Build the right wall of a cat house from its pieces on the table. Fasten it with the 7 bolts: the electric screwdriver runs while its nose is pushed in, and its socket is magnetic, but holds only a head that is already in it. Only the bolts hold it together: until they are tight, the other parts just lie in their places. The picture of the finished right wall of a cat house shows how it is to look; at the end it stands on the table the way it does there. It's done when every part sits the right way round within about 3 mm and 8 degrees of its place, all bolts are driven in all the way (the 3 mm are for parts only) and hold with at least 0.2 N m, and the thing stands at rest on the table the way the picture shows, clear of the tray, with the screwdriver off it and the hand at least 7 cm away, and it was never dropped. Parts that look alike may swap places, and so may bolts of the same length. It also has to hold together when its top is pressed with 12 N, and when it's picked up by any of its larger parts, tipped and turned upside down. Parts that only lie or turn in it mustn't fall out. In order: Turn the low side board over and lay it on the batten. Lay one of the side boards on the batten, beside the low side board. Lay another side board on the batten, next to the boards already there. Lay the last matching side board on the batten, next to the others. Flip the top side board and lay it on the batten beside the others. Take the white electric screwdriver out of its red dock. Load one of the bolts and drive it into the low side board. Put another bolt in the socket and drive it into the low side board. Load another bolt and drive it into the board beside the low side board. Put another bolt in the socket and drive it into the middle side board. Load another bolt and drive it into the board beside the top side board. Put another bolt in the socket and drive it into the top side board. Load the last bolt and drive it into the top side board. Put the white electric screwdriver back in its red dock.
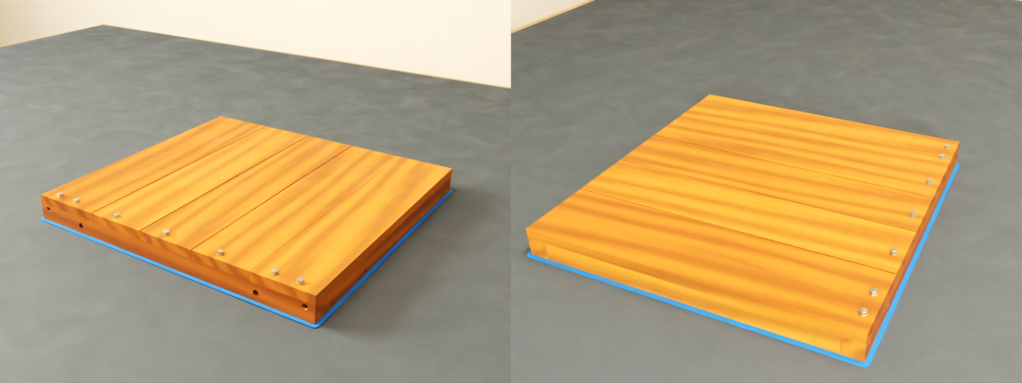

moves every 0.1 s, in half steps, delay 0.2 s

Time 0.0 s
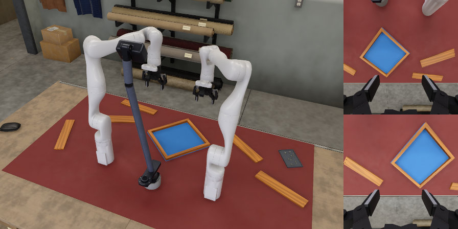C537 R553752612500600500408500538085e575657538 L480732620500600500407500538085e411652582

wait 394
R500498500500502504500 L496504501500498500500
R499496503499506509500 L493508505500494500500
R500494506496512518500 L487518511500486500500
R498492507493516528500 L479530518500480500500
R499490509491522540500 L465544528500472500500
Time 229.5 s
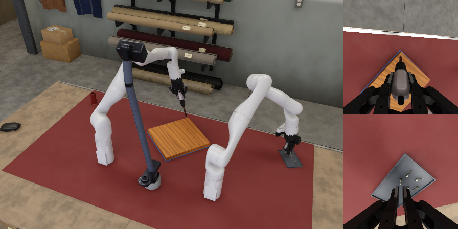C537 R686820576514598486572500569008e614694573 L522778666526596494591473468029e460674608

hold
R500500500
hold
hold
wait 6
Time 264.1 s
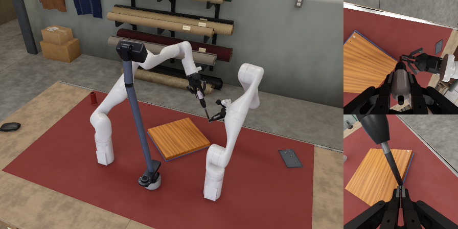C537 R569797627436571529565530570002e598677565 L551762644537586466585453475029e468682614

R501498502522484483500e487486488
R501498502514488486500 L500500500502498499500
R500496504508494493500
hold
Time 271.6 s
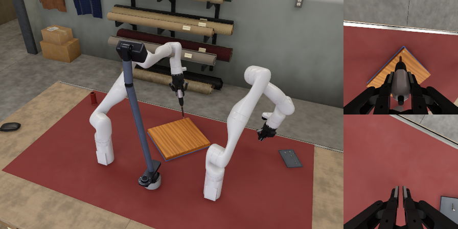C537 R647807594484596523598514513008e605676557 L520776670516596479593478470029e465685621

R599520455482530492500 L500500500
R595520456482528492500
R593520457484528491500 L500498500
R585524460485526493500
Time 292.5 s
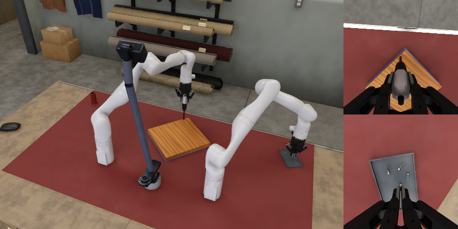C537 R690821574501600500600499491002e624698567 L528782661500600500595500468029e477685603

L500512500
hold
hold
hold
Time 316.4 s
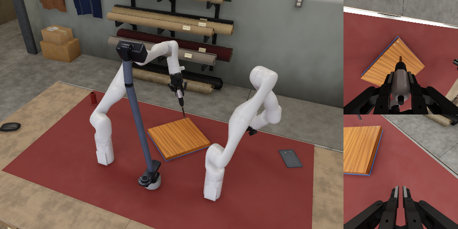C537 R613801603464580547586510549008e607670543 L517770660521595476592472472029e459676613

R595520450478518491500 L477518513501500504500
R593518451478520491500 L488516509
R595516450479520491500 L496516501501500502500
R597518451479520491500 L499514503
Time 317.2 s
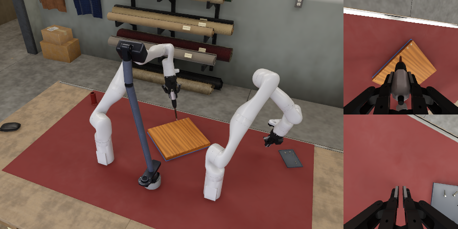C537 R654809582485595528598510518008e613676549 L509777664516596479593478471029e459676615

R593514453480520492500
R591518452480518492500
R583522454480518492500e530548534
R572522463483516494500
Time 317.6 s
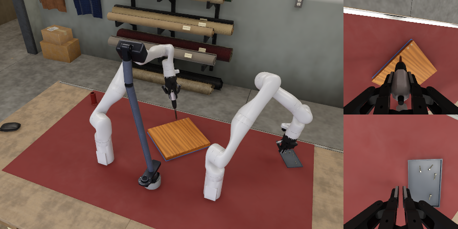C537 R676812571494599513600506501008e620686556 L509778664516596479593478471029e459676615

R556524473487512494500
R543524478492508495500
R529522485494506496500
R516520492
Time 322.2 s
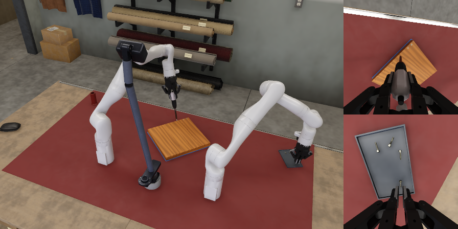C537 R693821561500600501599500489008e628697561 L509778664516596479593478471029e459676615

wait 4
L499500498
L499502498
L500504500
L503504501
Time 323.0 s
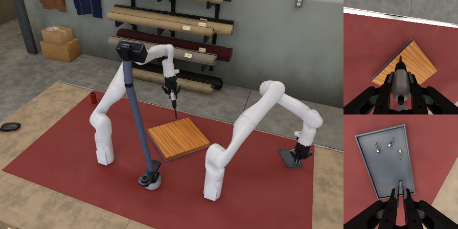C537 R693821561500600501599500489008e628697561 L508778664516596479593478471029e459676615

L500504500
L500504500
hold
L499500503
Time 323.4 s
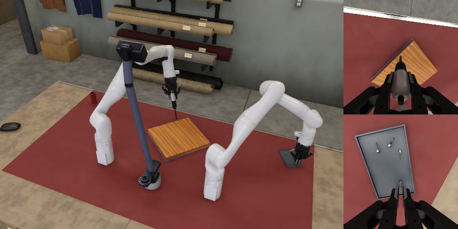C537 R693821561500600501599500489008e628697561 L509779664516596479593478471029e459677615

hold
L497500503
L500498500503500501500
L504498494506500504500
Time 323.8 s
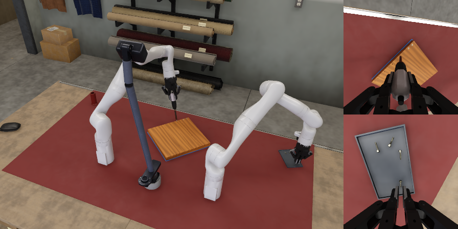C537 R693821561500600501599500489008e628697561 L508779664517596479593478471029e459677615

L513496484512500508500
L517494477516500513500
L520494473518500515500
L522496473518500515500
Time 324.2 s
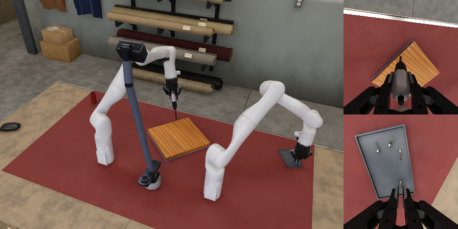C537 R693821561500600501599500489008e628697561 L511779662511598486594485469029e461675609

L521496475517500513500
L518496479515500512500
L510494486509500507500e517502466
L505498492504500505500
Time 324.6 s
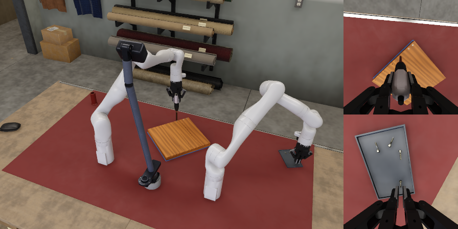C537 R693821561500600501599500489008e628697561 L515779656502600498595497468029e466674599

hold
hold
L500498500
hold
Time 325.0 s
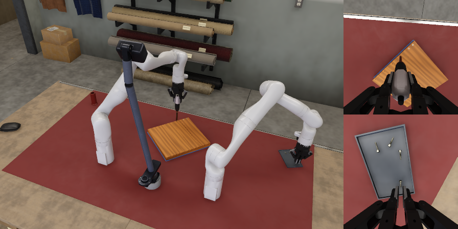C537 R693821561500600501599500489008e628697561 L515778655500600500595500468029e468675596

hold
hold
hold
hold
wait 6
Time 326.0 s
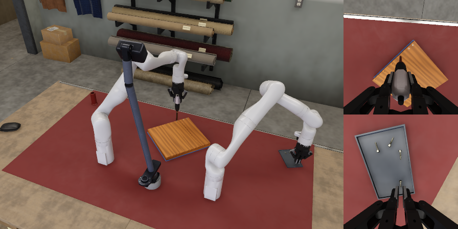C537 R693821561500600501599500489008e628697561 L515778655500600500595500468029e468675597

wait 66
R500502500 L500500500
R500506500 L500502500
R500510500498500501500 L500506500500500500500
R500514500 L499510498
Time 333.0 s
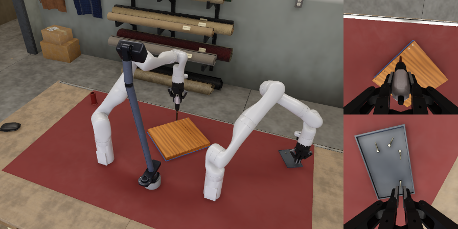C537 R693821561500600501599500489008e628697561 L515779655500600500595500468029e468675597

R501512502 L499510498
R500510500 L499508498
L499510498
R500502500 L499512498
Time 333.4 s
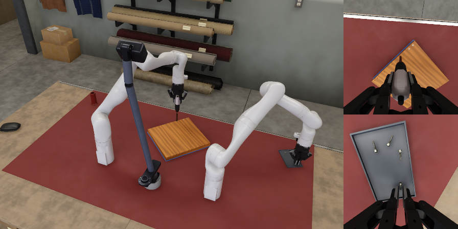C537 R693824562500600500599500489008e629699562 L515780655501600500595499468029e468675597

L499514498
L500514500
R500502500500498500492 L500514500
hold
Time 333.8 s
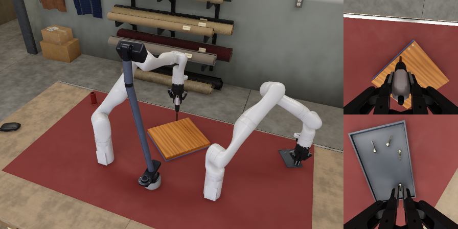C537 R693824562500600500599500489008e629699562 L515781655501600500595499468029e468675597

hold
hold
hold
hold
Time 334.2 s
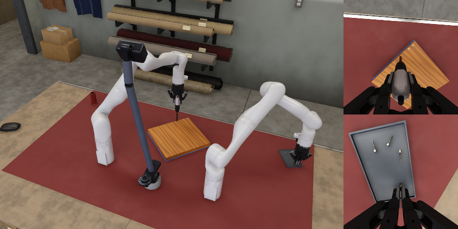C537 R693824562500600500599500489002e629699562 L516781655500600500595499468029e469675597

hold
hold
R498500501
R498494501
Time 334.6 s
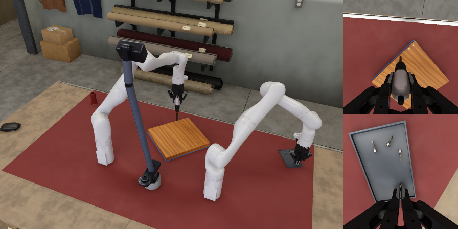C537 R693824562500600500599500489002e629699562 L516781655500600500595499468029e469675597

R498486501
R501480502 L500512500
R500480500
hold
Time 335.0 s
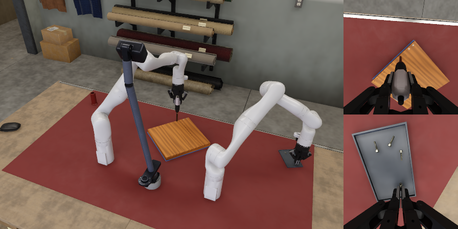C537 R693823562500600500599500489002e628698562 L516781655500600500595499468029e469675597

R502496499
hold
hold
L500512500
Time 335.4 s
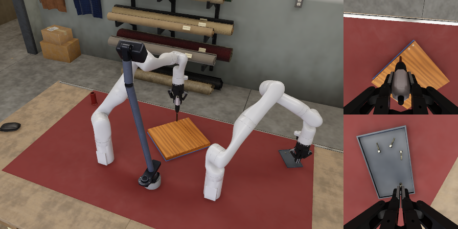C537 R693821562500600500599500490002e628697562 L516781655500600499595500468029e469676597

hold
hold
hold
hold
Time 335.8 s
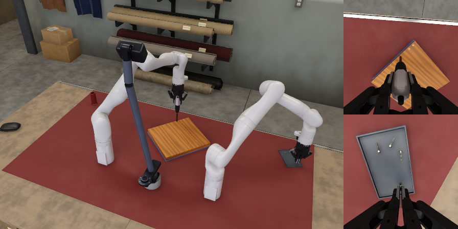C537 R693821562500600500599500490002e628697561 L516782655500600499595500468029e469676597

L497510499
hold
L498510501
L500512500
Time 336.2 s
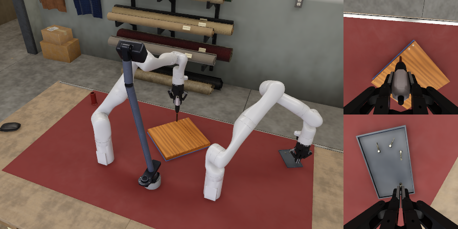C537 R693821562500600500599500489002e628697561 L515782655501600500595499469029e468675597

hold
hold
hold
hold
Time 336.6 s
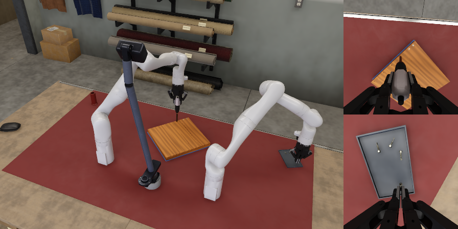C537 R693821562500600500599500490002e628697561 L516782655501600499595499469029e469676597

L500512500
hold
hold
hold
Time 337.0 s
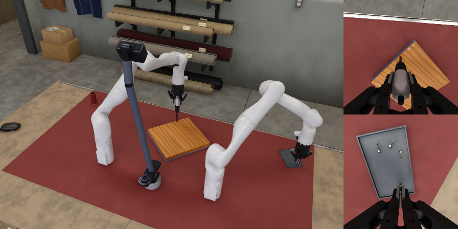C537 R693821562500600500599500490002e628697561 L516782655500600499595499469029e469676597

L499512498
hold
hold
hold
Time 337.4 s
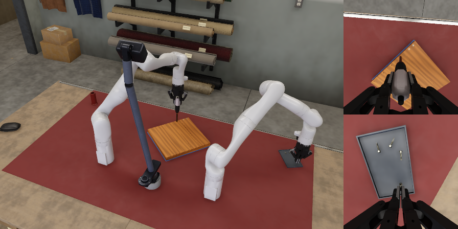C537 R693821562500600500599500489002e628697561 L516782655500600500595499469029e469676597

L500512500
hold
hold
hold
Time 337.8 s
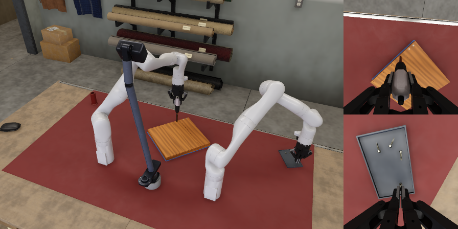C537 R693821562500600500599500489002e628697561 L516782655500600499595499469029e469676597

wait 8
L497510499
L497508499
L498502501
L498496501
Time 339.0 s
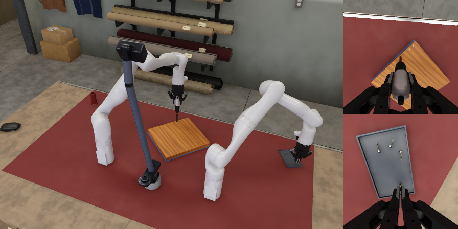C537 R693821562500600500599500489002e628697561 L516782655501600500595499469029e469676597

L498488501
L497474499
L497454499
L500452500
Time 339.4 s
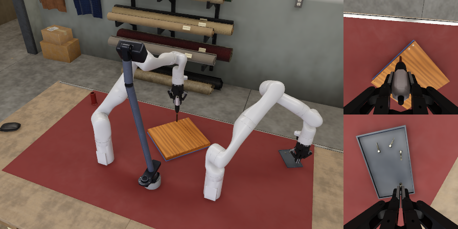C537 R693821562500600500599500490002e628697561 L515781655501600500595499468029e468675597

L502466499
L502480499
L501488502
hold
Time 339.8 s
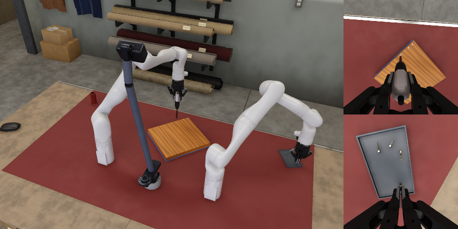C537 R693821562500600500599500490002e628697561 L515773655500600500595500468029e466673596

hold
hold
hold
hold
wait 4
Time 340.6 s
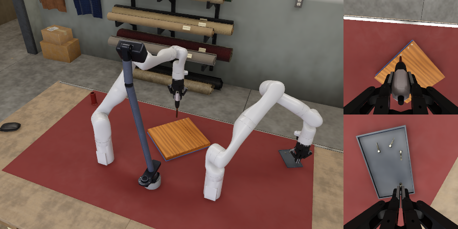C537 R693821562500600500599500490002e628697561 L515772655500600500595500468029e466673596

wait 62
R496498501 L504498499499500498500
R489498504 L511498496495500493500
R478496510503498501500 L522496490489500487500
R466494517506494504500e483482500 L535492485482500481500
R451492522508492505500 L549488478475500473500
R435490531511490507500 L561488473469500467500
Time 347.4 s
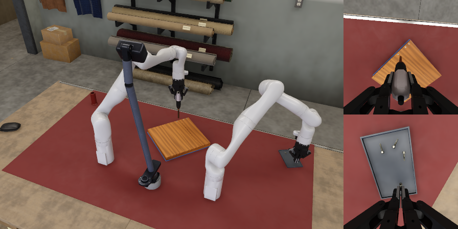C537 R690820563500600501599500490002e626695562 L518772654505600496595494468029e465673598

R420488538512490508500 L564486472467500463500
R409484542514488510500 L566484471465500462500
R403484544515488512500e463460486 L564484472466498461500
R401482545515486512500 L557488477470498466500
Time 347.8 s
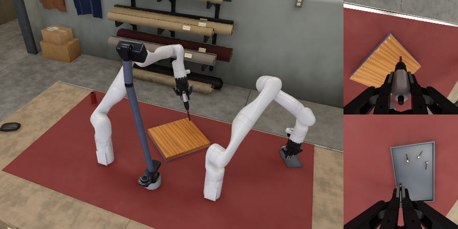C537 R675818570494599509600506498002e619687559 L531770648529592473589464473029e461675610

R400480547515486512500 L546488481475500473500
R401480543514486510500 L531490486482500481500
R400482541514486510500 L519494493489498487500
R399482544515486512500e470474488
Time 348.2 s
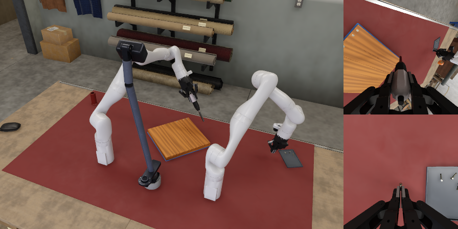C537 R654814579486597518599513509002e612679555 L542767644547577457579442483029e460679619

R402484547515488512500
R401486545515488512500
R399486544515486512500
R398482546515486512500
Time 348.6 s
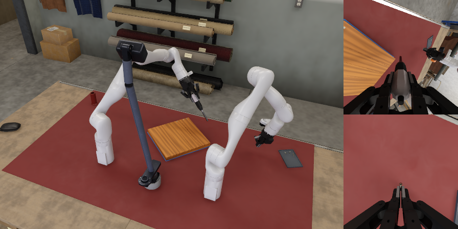C537 R636811588478594526597518519002e607675554 L544767643550574455577438485029e459679620

R400480547514486510500
R401480545514486510500e477488496
R403482542517486511500
R401482545517488511500
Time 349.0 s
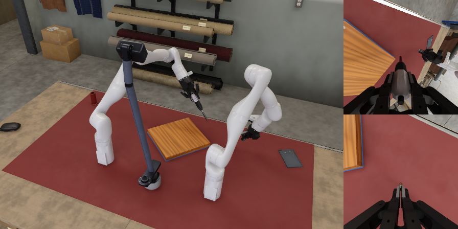C537 R612807598467588533592523532002e601670551 L544767643550574455577438485029e459679620

R403482544515488512500
R401480545514486510500
R405482544514488510500e487500511
R411484541514488510500
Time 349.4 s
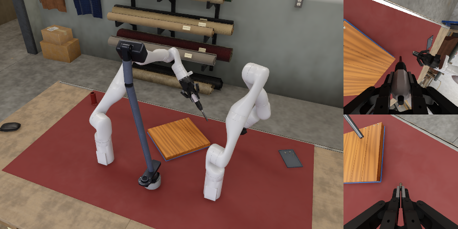C537 R594804607458583538587525542002e599669551 L544767643550574455577438485029e459679620

R423486535512490508500
R435488531509492507500
R450490527506496504500
R465492519503498503500
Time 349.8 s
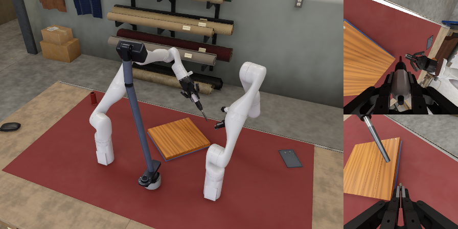C537 R575801615450576541582526551002e597669553 L544767643550574455577438485029e459679620

R478494515
R488496509503500501500
R493498505
hold
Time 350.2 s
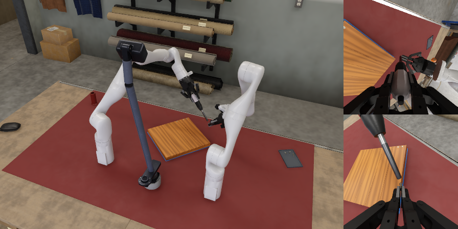C537 R567799620447574542580527554002e595669555 L544767643550574455577438485029e459679620

hold
hold
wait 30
R501498502500498500500
R503496503
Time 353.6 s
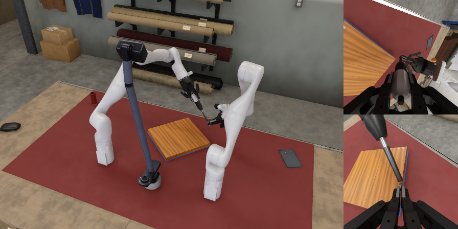C537 R566799620447573543580526554002e595669555 L544767643550574455577438485029e459679620

R504496505
R502494506500498500500
R500494504
R497496503
